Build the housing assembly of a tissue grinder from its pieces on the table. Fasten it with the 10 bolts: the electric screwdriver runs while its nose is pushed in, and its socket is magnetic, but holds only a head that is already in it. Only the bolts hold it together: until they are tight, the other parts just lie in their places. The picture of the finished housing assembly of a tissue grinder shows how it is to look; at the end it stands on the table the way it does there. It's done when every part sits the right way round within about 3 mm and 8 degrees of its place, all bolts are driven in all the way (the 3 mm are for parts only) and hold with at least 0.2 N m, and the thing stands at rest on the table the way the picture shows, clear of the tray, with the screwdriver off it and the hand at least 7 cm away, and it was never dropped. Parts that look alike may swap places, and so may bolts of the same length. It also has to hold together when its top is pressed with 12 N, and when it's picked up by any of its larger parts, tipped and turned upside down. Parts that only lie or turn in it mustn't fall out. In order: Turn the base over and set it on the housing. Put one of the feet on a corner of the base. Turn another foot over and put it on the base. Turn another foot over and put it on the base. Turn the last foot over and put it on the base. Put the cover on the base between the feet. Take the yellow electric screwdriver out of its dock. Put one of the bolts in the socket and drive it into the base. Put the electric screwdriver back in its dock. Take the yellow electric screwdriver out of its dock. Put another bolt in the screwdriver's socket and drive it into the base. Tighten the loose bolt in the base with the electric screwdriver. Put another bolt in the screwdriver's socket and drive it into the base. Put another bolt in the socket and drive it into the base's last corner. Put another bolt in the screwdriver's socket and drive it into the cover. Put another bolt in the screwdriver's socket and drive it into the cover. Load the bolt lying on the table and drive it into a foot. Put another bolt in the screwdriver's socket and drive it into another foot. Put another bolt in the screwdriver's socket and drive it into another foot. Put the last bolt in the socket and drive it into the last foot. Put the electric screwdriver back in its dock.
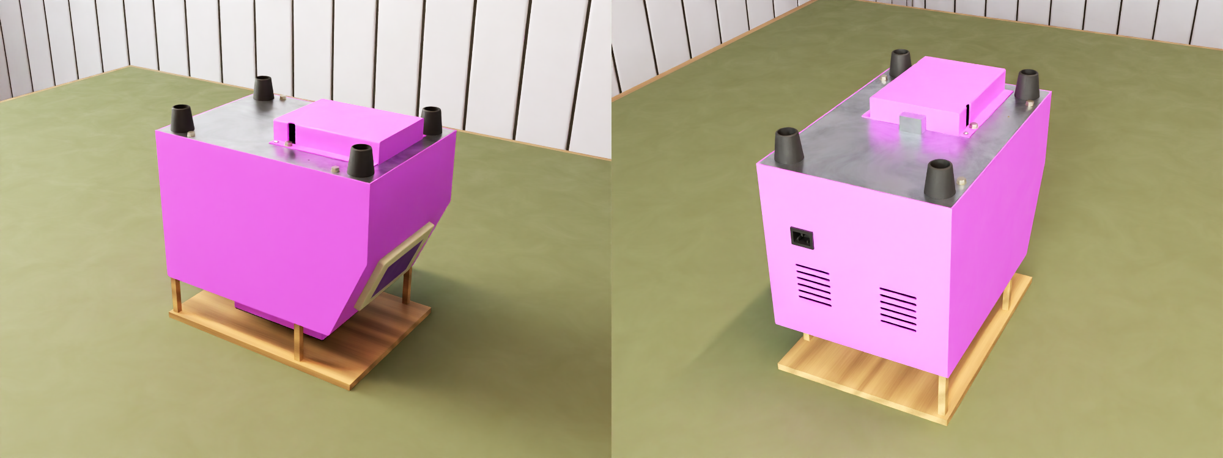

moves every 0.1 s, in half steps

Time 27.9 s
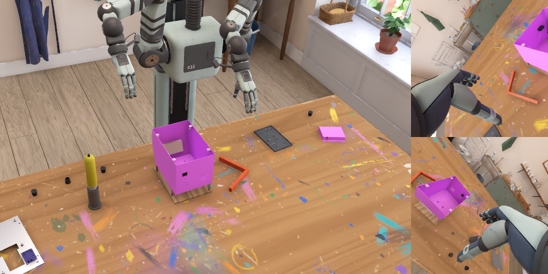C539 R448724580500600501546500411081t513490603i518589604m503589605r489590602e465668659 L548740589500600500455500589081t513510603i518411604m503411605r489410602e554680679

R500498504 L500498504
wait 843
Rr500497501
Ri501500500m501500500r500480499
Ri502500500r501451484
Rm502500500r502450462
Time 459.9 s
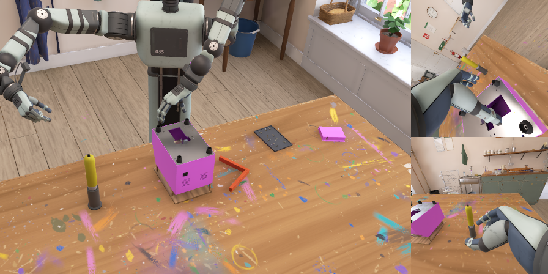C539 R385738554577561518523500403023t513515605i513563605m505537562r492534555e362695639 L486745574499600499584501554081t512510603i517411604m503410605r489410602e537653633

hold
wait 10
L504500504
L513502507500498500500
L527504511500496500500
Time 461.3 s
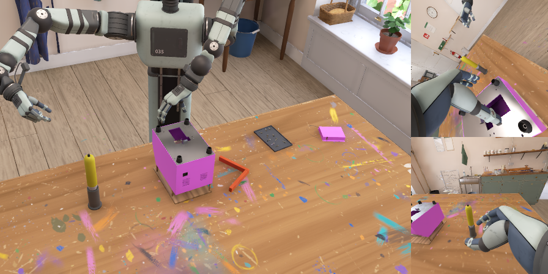C539 R385738554577561518523500403023t513515605i513563605m505537562r492534555e362695639 L486745574499600499584501554081t512510603i517411604m503410605r489410602e537653634

L546508517500492500500
L565512523500488500500
L582516529500486500500
L592518534500484500500
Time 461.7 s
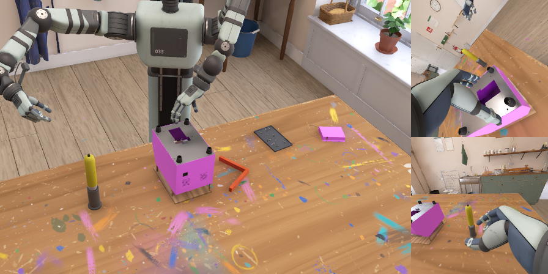C539 R385738554577561518523500403023t513515605i513563605m505537562r492534555e362695639 L500748578499600499579501561081t512510603i517411604m503410605r489410602e545651638

L594518536500484500500
L594520534500484500500
L594524534500484500500
L594528534500484500500
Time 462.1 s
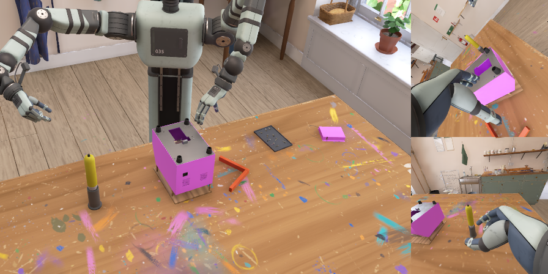C539 R385738554577561518523500403023t513515605i513563605m505537562r492534555e362695639 L520752586499600499571502570081t512510603i517411604m503410605r489410602e557652644

L596528532500484498500
L594528532500484498500
L592528532500484500500
L592528532502484500500
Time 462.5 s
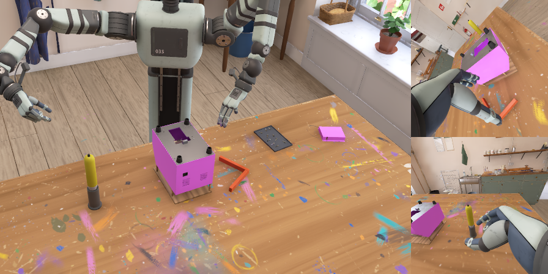C539 R385738554577561518523500403023t513515605i513563605m505537562r492534555e362696639 L540759592499600499562502579081t512510603i517411604m503410605r489410602e569655651

L592530532502484500500e521510510
L592528532500484500500e499502490
L590528533500484498500e494504479
L592528534500484498500e497512470
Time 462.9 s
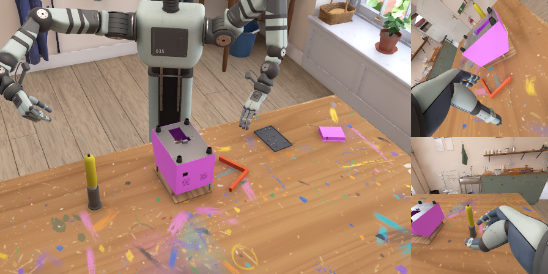C539 R385738554577561518523500403023t513515605i513563605m505537562r492534555e362695639 L560765599499600499552501585081t512510603i517411604m503410605r489410602e572656652

L594528534500484500500e507520469
L592528534500484500500e517528472
L592528536500484500500e529532485
L592528536500484500500
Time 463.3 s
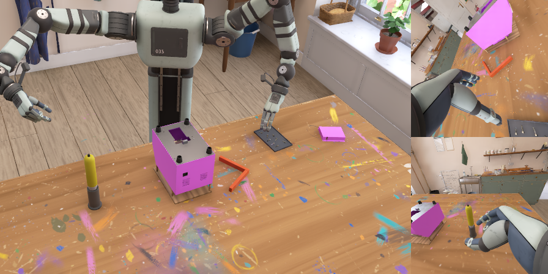C539 R385738554577561518523500403023t513515605i513563605m505537562r492534555e362696639 L580771606500600499541501591081t512510603i517411604m503410605r489410602e575662647

L592528534500484500500
L592528534500484500500
L590528533500484500500
L592528532500484498500e539544508
